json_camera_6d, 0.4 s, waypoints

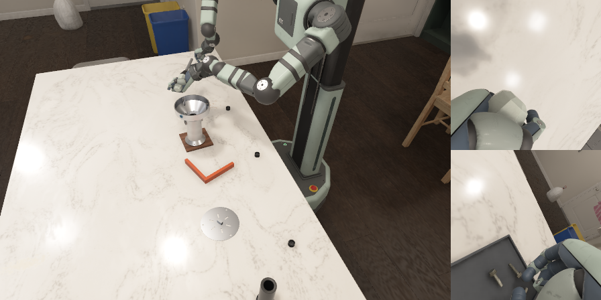R -130 -458 1647, 3 67 74, -66 -55 52, 4, tips 15 28 90, 15 51 92, 6 37 62, -9 34 55. L -241 -272 1269, -100 -7 -5, 9 -71 -70, 0, tips 30 -50 88, 17 -30 65, 5 -28 62, -8 -25 59. Base. Camera 1613, -1 -71 -70
{"right": {"position": [-0.130, -0.458, 1.647], "rotation": [-0.753, 0.504, -0.424, -0.658, -0.549, 0.516], "gripper": 0.004, "thumb": [0.015, 0.028, 0.090], "index": [0.015, 0.051, 0.092], "middle": [0.006, 0.037, 0.062], "ring": [-0.009, 0.034, 0.055]}, "left": {"position": [-0.241, -0.272, 1.269], "rotation": [-0.012, 0.705, -0.710, 0.086, -0.706, -0.703], "gripper": 0.000, "thumb": [0.030, -0.050, 0.088], "index": [0.017, -0.030, 0.065], "middle": [0.005, -0.028, 0.062], "ring": [-0.008, -0.025, 0.059]}, "base": [0.000, 0.000, 0.000]}

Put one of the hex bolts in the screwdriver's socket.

{"right": {"position": [-0.129, -0.456, 1.648], "rotation": [-0.753, 0.503, -0.425, -0.658, -0.549, 0.515], "gripper": 0.003, "thumb": [0.015, 0.027, 0.091], "index": [0.015, 0.051, 0.092], "middle": [0.006, 0.036, 0.062], "ring": [-0.009, 0.034, 0.055]}, "left": {"position": [-0.242, -0.255, 1.309], "rotation": [-0.016, 0.764, -0.646, 0.064, -0.644, -0.763], "gripper": 0.000, "thumb": [0.029, -0.063, 0.081], "index": [0.017, -0.036, 0.043], "middle": [0.005, -0.035, 0.040], "ring": [-0.008, -0.036, 0.037]}, "base": [0.000, 0.000, 0.000]}
